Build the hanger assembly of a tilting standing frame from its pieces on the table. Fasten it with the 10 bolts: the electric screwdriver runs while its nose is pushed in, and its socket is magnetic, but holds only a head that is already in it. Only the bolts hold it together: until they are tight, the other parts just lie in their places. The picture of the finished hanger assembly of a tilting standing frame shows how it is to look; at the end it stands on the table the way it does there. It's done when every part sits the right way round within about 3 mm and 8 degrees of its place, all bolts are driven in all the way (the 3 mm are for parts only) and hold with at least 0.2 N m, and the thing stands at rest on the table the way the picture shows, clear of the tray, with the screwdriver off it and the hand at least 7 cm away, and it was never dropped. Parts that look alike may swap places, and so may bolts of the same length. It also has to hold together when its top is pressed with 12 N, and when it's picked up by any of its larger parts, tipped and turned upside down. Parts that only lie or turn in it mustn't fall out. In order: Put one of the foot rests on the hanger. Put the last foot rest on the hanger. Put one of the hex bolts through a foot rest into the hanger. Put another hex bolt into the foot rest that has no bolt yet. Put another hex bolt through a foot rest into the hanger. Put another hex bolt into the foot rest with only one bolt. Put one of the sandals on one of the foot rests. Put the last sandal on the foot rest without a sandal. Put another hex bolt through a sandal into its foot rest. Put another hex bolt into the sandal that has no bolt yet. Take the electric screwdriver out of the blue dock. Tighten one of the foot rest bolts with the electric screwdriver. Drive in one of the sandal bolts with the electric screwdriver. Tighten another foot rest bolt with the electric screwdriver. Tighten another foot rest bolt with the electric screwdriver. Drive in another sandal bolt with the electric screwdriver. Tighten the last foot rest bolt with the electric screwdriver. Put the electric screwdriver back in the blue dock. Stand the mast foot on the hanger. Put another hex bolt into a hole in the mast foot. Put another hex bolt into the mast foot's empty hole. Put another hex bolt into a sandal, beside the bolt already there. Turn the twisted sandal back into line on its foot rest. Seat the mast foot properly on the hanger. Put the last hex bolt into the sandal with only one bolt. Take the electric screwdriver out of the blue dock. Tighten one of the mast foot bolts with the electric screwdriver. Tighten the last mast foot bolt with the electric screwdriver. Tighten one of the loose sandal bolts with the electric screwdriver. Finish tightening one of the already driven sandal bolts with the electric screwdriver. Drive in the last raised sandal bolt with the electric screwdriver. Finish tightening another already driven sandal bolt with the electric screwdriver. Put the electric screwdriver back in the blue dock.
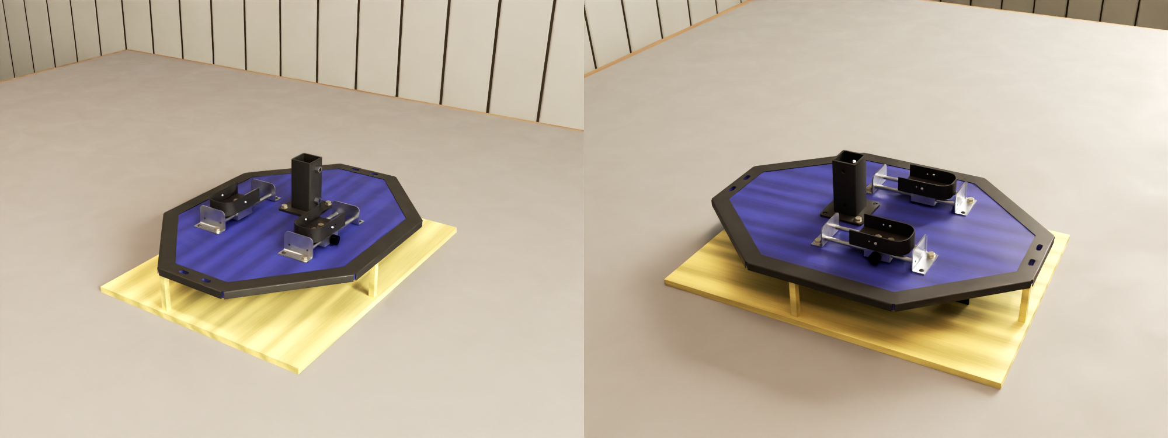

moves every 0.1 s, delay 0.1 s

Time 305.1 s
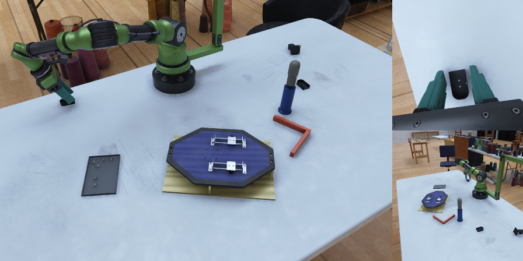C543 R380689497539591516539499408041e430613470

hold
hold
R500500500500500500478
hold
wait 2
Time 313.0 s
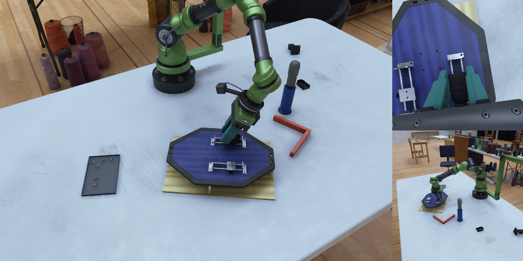C543 R517675430458591503508500600029e529593499

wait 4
R500501500
R500502500
R500502500
hold
R500501500
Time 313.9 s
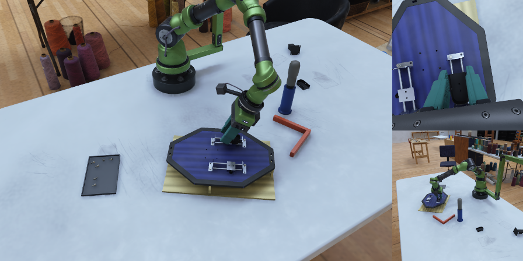C543 R517676430458591503508500600029e529594499

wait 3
R500500500500500500514
R500500500500500500509
hold
hold
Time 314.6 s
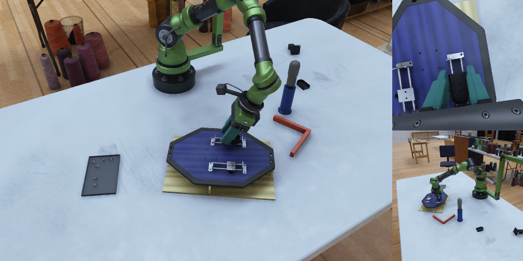C543 R517676430458591503508500600039e529594499

hold
hold
R501498500
R503490500
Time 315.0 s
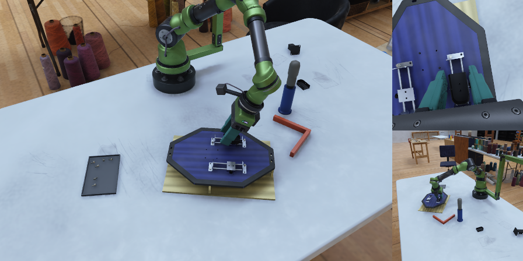C543 R517676430458591503508500600038e529594499

R506483500e500497504
R508480500
R507482500
R504489500
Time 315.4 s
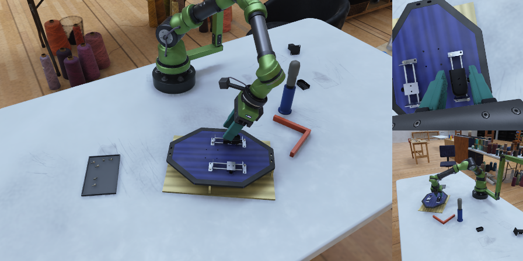C543 R519670430458591503508501600038e528592501

hold
hold
hold
hold
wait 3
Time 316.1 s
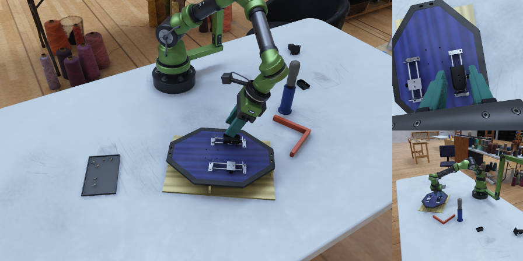C543 R520667430458591503508500600038e528592501

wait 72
R500496500
R500486500
R500477499
R501472499
R500470499
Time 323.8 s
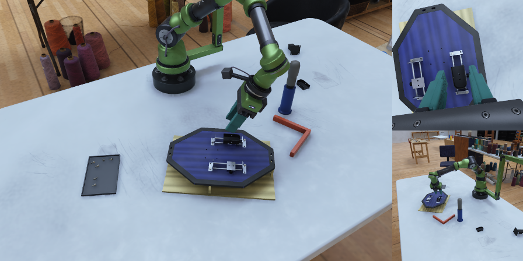C543 R520662430458591503508501600038e526590502

R499469499
R499468501500501500500e494493503
R501466507500502500500
R504470519501505500500
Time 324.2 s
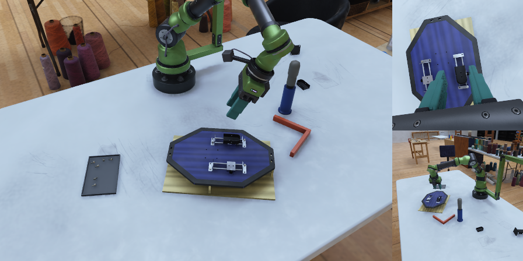C543 R520648430458591503509501600038e523586502

R506479534501509500500
R510488547500512500500
R512495554500513501500
R513499556501514501500e486483531
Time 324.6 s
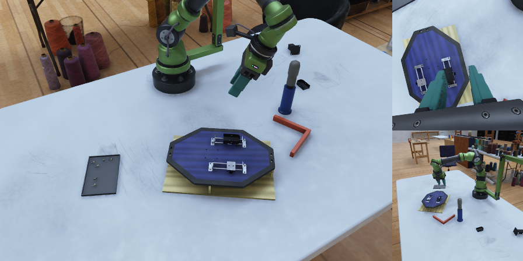C543 R522639443459591508520500598038e520579512

R514501556501515500500e477481524
R518500556501516500500e471480516
R523499554500516500500e473484509
R528498550500515500500e481490504
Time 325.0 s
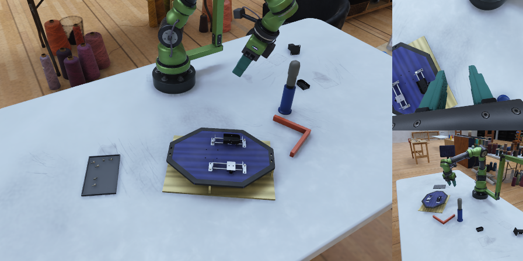C543 R530638470462591518543500590038e508570523

R535499547501515500500e491496500
R540500542501515500500e499500497
R543500538500514500500e506503495
R546500534500513500500e512507494
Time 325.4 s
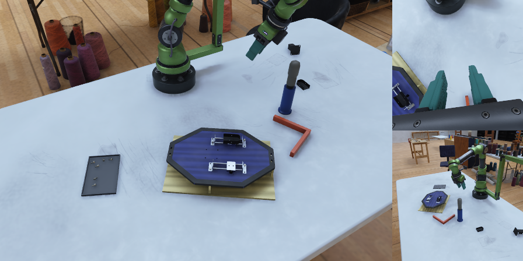C543 R543638487466591525560500580038e506569523

R548500530501513499500
R550500527501513499500e524514495
R552500525500512499500
R554500522500511499500
